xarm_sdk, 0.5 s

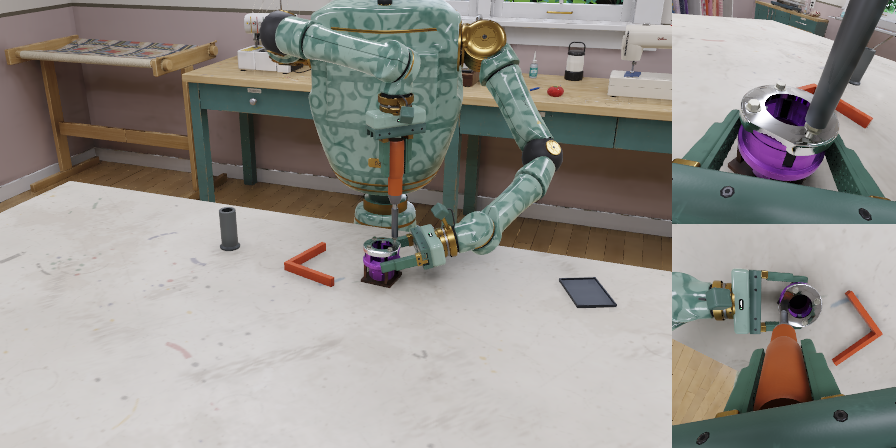R 508 69 241, 0 1 -100, 53 -85 -1, 34. L 526 49 50, 25 -94 -21, -97 -26 0, 80. Base. Camera 1846 183 705, -90 -16 -40, -17 99 -1
right.set_servo_cartesian([508.1, 69.5, 241.3, -179.4, -0.1, 32.3])
right.set_gripper_position(263)
left.set_servo_cartesian([526.4, 49.5, 50.1, -179.9, -78.0, -75.1])
left.set_gripper_position(615)
base.move(0.0, 0.0, 0.0)

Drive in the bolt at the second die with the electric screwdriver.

right.set_servo_cartesian([508.1, 69.1, 235.7, -179.5, 0.1, 32.3])
right.set_gripper_position(9)
left.set_servo_cartesian([526.4, 49.2, 49.9, -179.6, -78.0, -75.3])
left.set_gripper_position(524)
base.move(-0.2, 0.0, 0.0)
